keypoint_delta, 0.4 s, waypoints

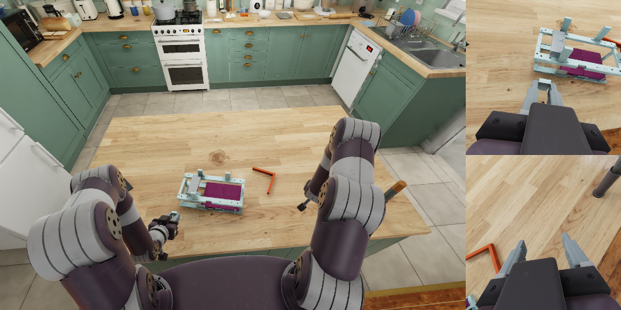R 376 772 450, 41 77 49, 77 0 -64, 74. L -244 795 337, 10 65 76, 99 0 -13, 22. Base. Camera 934, 0 76 65, 100 0 0

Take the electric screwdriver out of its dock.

R500500500 L500500500496500500505500499 B500395500
